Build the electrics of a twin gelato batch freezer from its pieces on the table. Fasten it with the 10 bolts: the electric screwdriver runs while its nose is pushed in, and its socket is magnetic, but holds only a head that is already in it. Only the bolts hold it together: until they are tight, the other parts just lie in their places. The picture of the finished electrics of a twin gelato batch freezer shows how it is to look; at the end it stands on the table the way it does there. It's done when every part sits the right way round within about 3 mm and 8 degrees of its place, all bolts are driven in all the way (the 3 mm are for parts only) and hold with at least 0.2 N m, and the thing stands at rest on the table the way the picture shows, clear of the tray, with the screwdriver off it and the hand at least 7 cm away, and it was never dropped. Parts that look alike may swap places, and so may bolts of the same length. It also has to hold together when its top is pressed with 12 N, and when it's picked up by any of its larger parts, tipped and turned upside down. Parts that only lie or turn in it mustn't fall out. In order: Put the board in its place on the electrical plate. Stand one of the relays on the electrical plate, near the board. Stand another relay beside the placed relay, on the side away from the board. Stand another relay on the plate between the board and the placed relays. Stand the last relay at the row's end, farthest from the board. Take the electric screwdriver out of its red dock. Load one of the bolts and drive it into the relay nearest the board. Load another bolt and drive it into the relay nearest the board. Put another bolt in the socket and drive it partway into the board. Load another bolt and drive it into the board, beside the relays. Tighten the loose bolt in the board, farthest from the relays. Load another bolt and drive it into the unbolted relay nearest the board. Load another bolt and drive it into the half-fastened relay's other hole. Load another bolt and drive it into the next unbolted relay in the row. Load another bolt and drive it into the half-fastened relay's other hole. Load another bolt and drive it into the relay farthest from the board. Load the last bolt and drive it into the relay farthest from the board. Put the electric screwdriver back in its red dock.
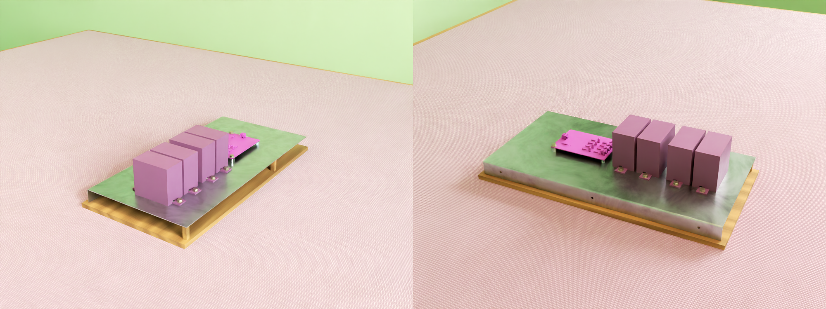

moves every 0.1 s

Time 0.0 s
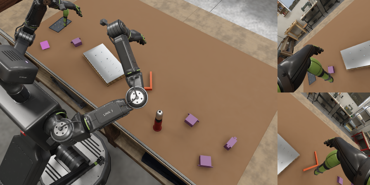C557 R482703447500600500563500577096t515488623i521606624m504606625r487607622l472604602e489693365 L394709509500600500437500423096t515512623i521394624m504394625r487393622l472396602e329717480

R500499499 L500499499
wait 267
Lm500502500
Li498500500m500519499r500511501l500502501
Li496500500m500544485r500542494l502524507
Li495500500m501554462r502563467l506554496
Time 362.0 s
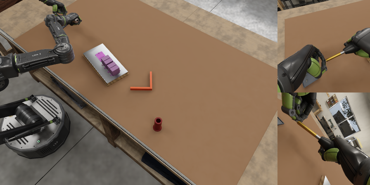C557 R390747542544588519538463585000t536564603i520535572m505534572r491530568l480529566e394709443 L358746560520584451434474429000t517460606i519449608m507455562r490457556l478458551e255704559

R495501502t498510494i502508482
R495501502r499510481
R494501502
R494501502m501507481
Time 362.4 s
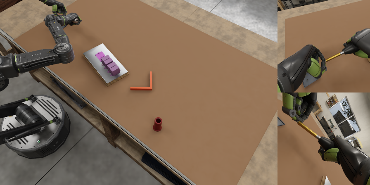C557 R389748543543588519538463585000t536564603i520535572m505534572r491530568l480529566e394710443 L358746560520585451434474429000t516460606i519449608m507455562r490457556l478458551e255704559

R494501502 Li503513492
Rl498510483 Lt505485489
R496500501 Lt504485490i503513491
Lt504486490
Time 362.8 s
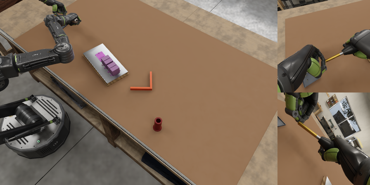C557 R388748543543588519537463585000t536564603i520535572m506534572r491530568l479529565e393710444 L358746560520585451434474429000t517458605i519449608m507455562r490457556l478458551e255704559

Rm500507481 Lt502487493i503514490
hold
Lt502487492
Rr500510481l499510482
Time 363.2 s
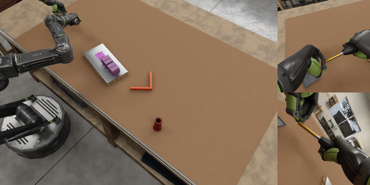C557 R388748543543588520537463585000t536564603i520535572m505534572r491530568l479529565e393710444 L358746560520585451434474429000t517458605i519449607m507455562r490457556l478458551e255704559

Lt502487491i503514490
hold
R496499500 Lt502490494i502511493
R497499500r499510481 Lt502493496i502508495
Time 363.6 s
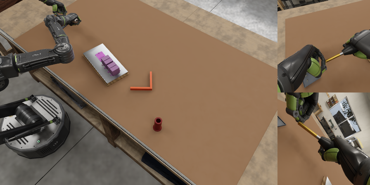C557 R388748543543588520537463585000t536564603i520535572m505534572r491530568l480529565e393710444 L358746560520585451434474429000t517458605i519449607m507455562r490457556l478458551e255704559

R498498499 Lt501494497i501507496
R499498499 Lt501496498i501505497
R500497498 Lt500497498
R500497498 Lt501498499i499504498m500500501r500500501l501500501
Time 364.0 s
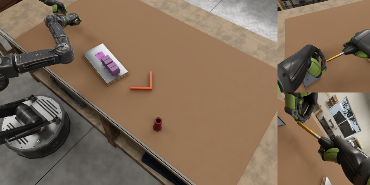C557 R389748543543588520537463585000t536564603i520535572m505534572r491530568l480529565e394710443 L358746560521584450434474429000t517458605i520450608m507455562r490457556l478458551e255704559

R501496497l499511483 Li500503498
R502496496 Lm500500502r500500501
R503495496 Lt501498499r500500501l501501501
R504495495i501508483 Li501503498m500500502r500501502l501501501
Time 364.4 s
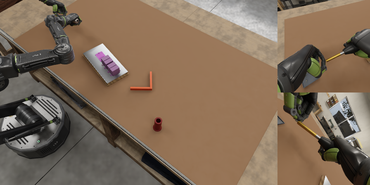C557 R390747541544588519537463585000t536564603i520535572m506534572r491530568l480529565e394710442 L358746559521584450434475429000t517459606i519449608m507455564r490457557l478459552e255704559

R504496495 Lm500500502l500501502
R503496496 Li501502499
R502496498 Lm500501502r500500501l500500501
R500497499
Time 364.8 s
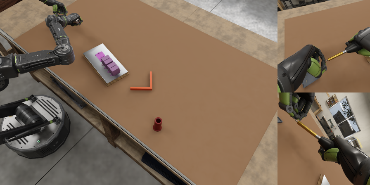C557 R392747540544588519537463585000t536564603i519535572m506534572r491530568l480529565e395709440 L358746559521584450434475429000t517459606i520449608m507456566r490458559l478460554e255704559

Lr500500501l501500501
hold
hold
L499499499
Rt497510493
hold
hold
Ri502508483
hold
Lm499500501
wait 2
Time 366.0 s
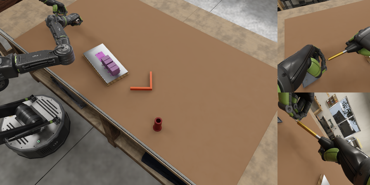C557 R392747540544588519537463585000t536564602i520535572m506534572r491530568l480529565e395709440 L358746559521584450434475429000t517459606i520449608m506456568r490458560l479460555e255704559

hold
Rt498509495
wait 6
Rl498510483
Rr498510481
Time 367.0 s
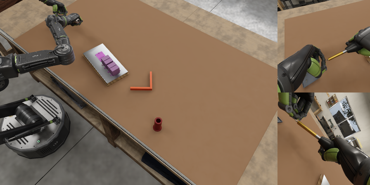C557 R392747540544588519537463585000t536564603i520535572m506534572r491530568l480529565e395709440 L358746559521584450434475429000t517459606i520449608m506456568r490458560l479460555e255704559

hold
hold
Rr499510481
hold
Rl499511483
hold
hold
hold
Rt498510493
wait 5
Rt497509495
hold
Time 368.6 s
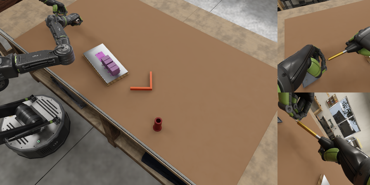C557 R392747540544588519537463585000t536564602i520535572m506534572r491530568l480529565e395709440 L358746559521584450434475429000t517459606i520449608m506456568r490458560l479460555e255704559

Rr500510481
hold
hold
hold
hold
Rm499507482
hold
Rr499510481
hold
hold
Rm500507481
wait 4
Rt498510494
hold
Rm501507482
hold
hold
R501497498 L497501502t501495498i500505497
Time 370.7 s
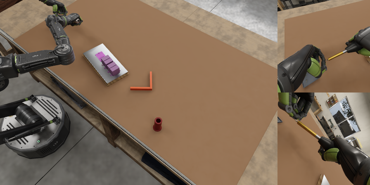C557 R392747540544588519537463585000t536564603i520535572m506534572r491530568l480529565e395709440 L358746559521584450434475429000t517459606i520449608m506456568r490458560l479460555e255704559

R503497496499500500500 L494504507502500500500t502492496i501508495m500500499
R509495490498500499500r498510482 L490508515506501500500t501493496i501506495
R516492483496501497500e505490487 L485512522509502500500t501499499i500500498m500500502r500500502l500500502
R524488475493502494500 L480517528510502499500t500504500i499494499m500501504l500500503
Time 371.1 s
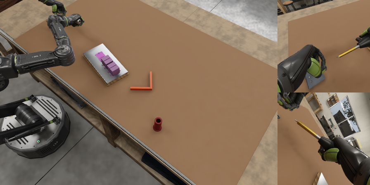C557 R395746537545588517537465586000t536564603i520535572m506534572r491530568l480529565e396707437 L355749564520587455433479429000t517459605i519449608m506456567r490458560l479460555e252706560

R529487469490502492500m500507482 L476520532511502499500t501506501i499493500m500502504r500500502e480507503
R533485467489503491500t497510493 L475521535512502500500m500501503r500500502l500500502
R535485467488504490500 L475523536513502500500t500503501m500500502r500500502
R535489466487504489500r499510482l498510483 L475525534513502501500r500500502
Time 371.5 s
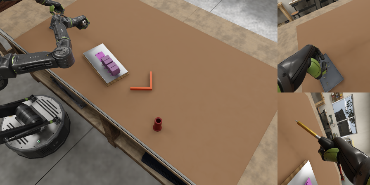C557 R411740522558581500536474590000t536564602i520535572m506534572r491530568l480529565e399701427 L344760581519594472431493428000t518464606i519442607m506458573r490458564l478460558e243709560

R534485466487503488500 L476520533512503500500m500499501l500501501
R533485465486503489500 L479519527510502500500m500499501r500501501
R534486466486504489500 L484519520508501500500m500499501r500501501
R535488467486504488500 L490515512505501500500
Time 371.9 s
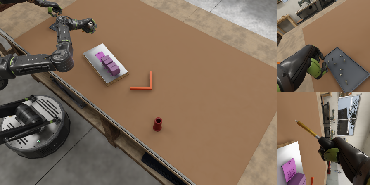C557 R427734507571568482537486592000t536564602i520535572m506534572r491530568l480529565e400698419 L335769594518597486428503430000t517465606i518442608m506457574r490459565l478461559e237713560

R536487468486504487500e500493486 L496512505r500501501e500502501
R534488469486504488500l499511483 L499506501501500500500
R533488469486504488500
R532488470487504488500
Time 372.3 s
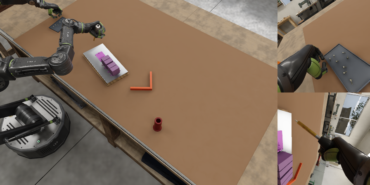C557 R441730495580550467540497592000t536564602i520535572m506534572r491530568l480529565e400696412 L334773596517598488428504431000t517465606i518442608m506457574r490460566l478461559e237714561

R531491472486504488500r500510482e500497491
R530493474487504488500
R527496477488503489500
R520504480489503491500m499507482
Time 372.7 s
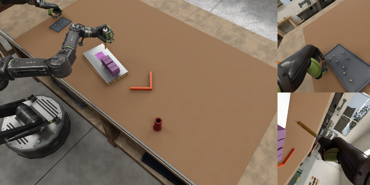C557 R456726481585524453546509588000t536564602i520535572m506534572r491530568l480529565e400696408 L334773596517598488428504431000t517465606i518442608m506457574r490460566l478461559e237713560

R513509485492502492500
R504516491495501495500
R498519496497501498500r499510482
R496517499e500504507
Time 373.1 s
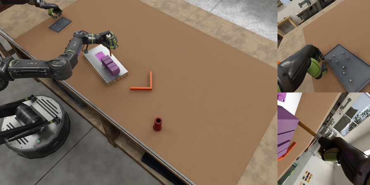C557 R460732477585512449549513586000t536564602i520535572m505534572r491530568l480529565e400699409 L335773595517598488428504431000t517465606i518442608m506457574r490460566l478461559e237713560

R496512499499500499500m500507482
R497505499
hold
R499499500501500501500
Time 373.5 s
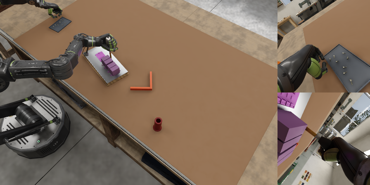C557 R459736476585510449550513586000t536564602i520535572m505534572r491530568l480529565e400700410 L335772596517598488428504431000t517465606i518442608m506457574r490460566l478461559e236715561

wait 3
Ri501508483
hold
hold
Rm501507482
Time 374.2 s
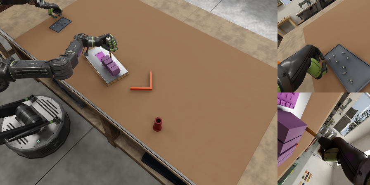C557 R459736477585511449550513586000t536564602i519535572m505534572r491530568l480529565e400700410 L335773595517598488428504431000t517465606i518442608m506457574r490460566l478461559e236715561

hold
hold
Rr498510482
hold
hold
Rm500507482l498510483
Rr499510482
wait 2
Ri502508483
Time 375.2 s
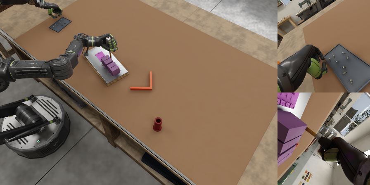C557 R459736477585511449550513586000t536564602i519535572m506534572r491530568l480529565e400700410 L335773595517598488428504431000t517465606i518442608m506457574r490460566l478461559e236715561

hold
Rl499511483
hold
hold
hold
hold
Rr500510482
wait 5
Rr499510482
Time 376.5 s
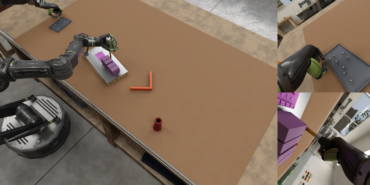C557 R459736477585511449550513586000t536564602i520535572m506534572r491530568l480529565e400700410 L335773595517598488428504431000t517465606i518442608m506457574r490460566l478461559e236715561

hold
Rt498509494
hold
hold
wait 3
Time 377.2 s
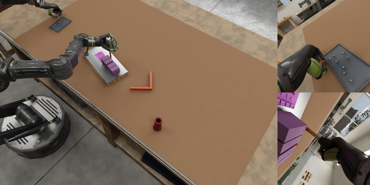C557 R459736477585511449550513586000t536565602i520535572m506534572r491530568l480529565e400700410 L335773595517598488428504431000t517465606i518442608m506457574r490460566l478461559e236715561

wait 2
Rm499507482
hold
R498498499
R498499499
R498500498m500507482
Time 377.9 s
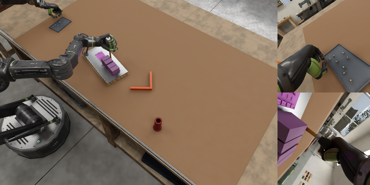C557 R459736476585511449550513586000t536565602i520535572m505534572r491530568l480529565e400700409 L335773595517598488428504431000t517465606i518442608m506457574r490460566l478461559e236715561

R497501498
R497501499t498509495r498510482
R497501499
R498500499
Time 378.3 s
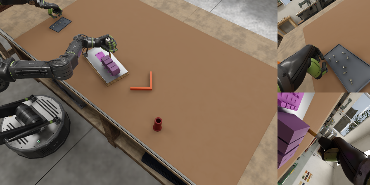C557 R458738476585511449550513586000t536564603i520535572m505534572r491530568l480529565e400700409 L335773595517598488428504431000t517465606i518442608m506457574r490460566l478461559e236715561

R499500499
Rr499510482
R499499500
R499500500
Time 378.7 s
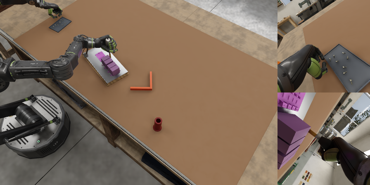C557 R459738476585511449550513586000t536564603i520535572m505534572r491530568l480529565e400701409 L335773595517598488428504431000t517465606i518442608m506457574r490460566l478461559e236715561

R500502499
R500502499m501507482l498510484
R500501499
R499500499
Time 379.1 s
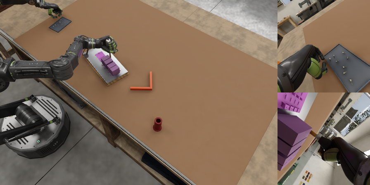C557 R459739476585511449549513586000t536564603i520535572m506534572r491530568l479529566e400701410 L334773595517598488428504431000t517465606i518442608m506457574r490460566l478461559e236715561

R499500498
hold
hold
Rr500510482l499510483
Rm500507482
Rt497510494
hold
hold
Rr499510482
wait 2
R499501499
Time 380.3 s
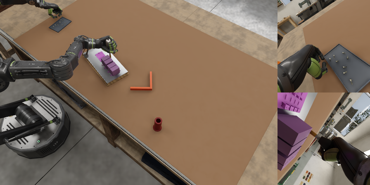C557 R459739476585512449550512586000t536564603i520535572m506534572r491530568l480529565e400701409 L334773595517598488428504431000t517465606i518442608m506457574r490460566l478461559e237715561

R500502499
R500503499
R500504499
R500504500
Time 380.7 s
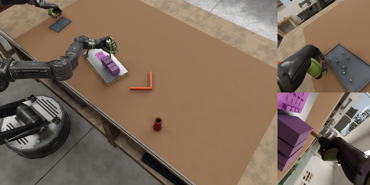C557 R459740476585512449550512586000t536564603i520535572m506534572r491530568l480529565e400702409 L334773595517598488428504431000t517465606i518442608m506457574r490460566l478461559e237715561

R500504500
R500504499
hold
R499503499
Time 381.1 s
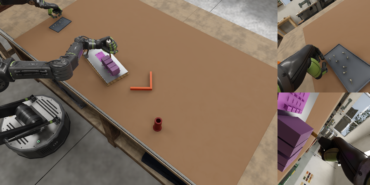C557 R459741476585513449549513586000t536564603i520535572m506534572r491530568l480529565e400702409 L334773595517598488428504431000t517465606i518442608m506457574r490460566l478461559e237715561

hold
hold
R499503500
hold
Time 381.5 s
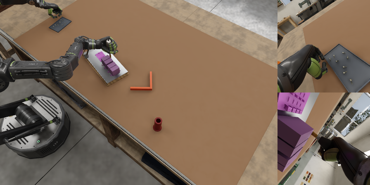C557 R459741476585513449549513586000t536564603i520535572m505534572r491530568l480529565e400702409 L334773595517598488428504431000t517465606i518442608m506457574r490460566l478461559e237715561

R499503499l499510482
hold
R500503499
hold
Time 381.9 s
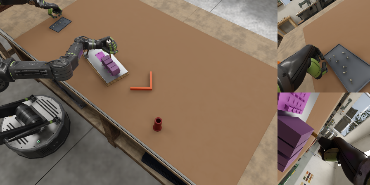C557 R459741476585513449549513586000t536564603i520535572m505534572r491530568l480529565e400702409 L334773595517598488428504431000t517465606i518442608m506457574r490460566l478461559e237715561

R499503499t498510493
hold
hold
R500503500
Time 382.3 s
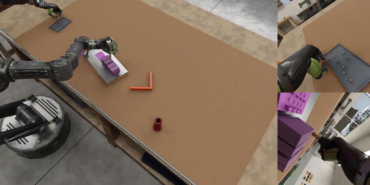C557 R459741476585513449549513586000t536565602i520535572m505534572r491530568l480529565e400702409 L334773595517598488428504431000t517465606i518442608m506457574r490460566l478461559e237715561

hold
Rr499510482
Rt498509494
R500503499
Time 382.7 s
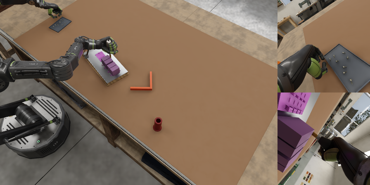C557 R459741476585513449549513586000t536565602i520535572m505534572r491530568l480529565e400702409 L334773595517598488428504431000t517465606i518442608m506457574r490460566l478461559e237715561

Rl500511483
hold
Ri502508483m500507482
Rl499510483
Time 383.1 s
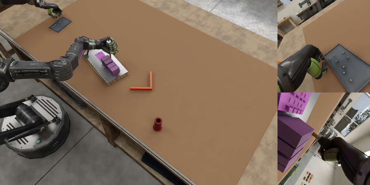C557 R459741476585513449549513586000t536565602i520535572m505534572r491530568l480529565e400702409 L334773596517598488428504431000t517465606i518442608m506457574r490460566l478461559e237715561

hold
hold
hold
R500503499t497509495
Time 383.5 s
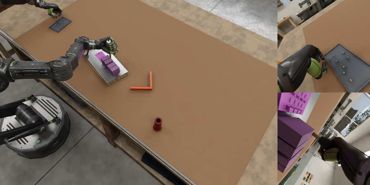C557 R459741476585513450549513586000t536565602i520535572m505534572r491530568l480529565e400702409 L334773595517598488428504431000t517465606i518442608m506457574r490460566l478461559e237715561

hold
Rl499510483
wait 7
R499501499
R499499499
R499496500
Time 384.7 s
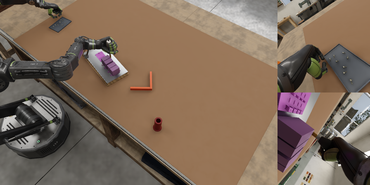C557 R459741476585513449549513586000t536564603i520535572m505534572r491530568l480529565e400702409 L334773596517598488428504431000t517465606i518442608m506457574r490460566l478461559e237715561

R499493501
R499487501
R500478501
R501469500
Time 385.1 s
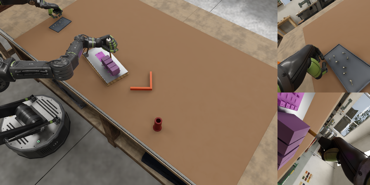C557 R460737476585511449549513586000t536564603i520535572m505534572r491530568l480529565e400701409 L335773596517598488428504431000t517465606i518442608m506457574r490460566l478461559e237715561

R501471500e499488499
R501477501
R500484501
hold
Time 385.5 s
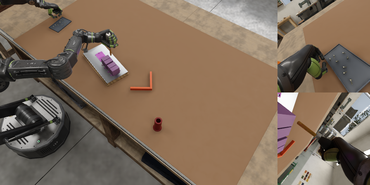C557 R460728476585511449549513586000t536564603i520535572m505534572r491530568l480529565e400697408 L334773595517598488428504431000t517465606i518442608m506457574r490460566l478461559e236715561

hold
R499498499
Rt498510494l498510483
hold
hold
hold
Rl499510483
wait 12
Rl499511483
hold
Rt497510493
hold
hold
hold
hold
Rm500508483
hold
hold
Rl499510483
hold
hold
Rt498509495
hold
hold
hold
hold
hold
Rl498510483
hold
hold
hold
Rl499510483
Rt497510493
hold
hold
hold
hold
hold
Rt497509495
hold
hold
hold
hold
hold
hold
hold
Rl499511483
hold
hold
hold
Rt498510494
hold
hold
hold
hold
hold
Rm501507482
Rl499510483
hold
Rt497510493
hold
Rm500508482
hold
hold
hold
Rl498510483
hold
hold
hold
Rl499510483
hold
hold
hold
hold
Rt497509495m499507482
hold
hold
hold
Ri501508483
Rm500508482
hold
hold
Ri502508483
Rt498510494 L499499499
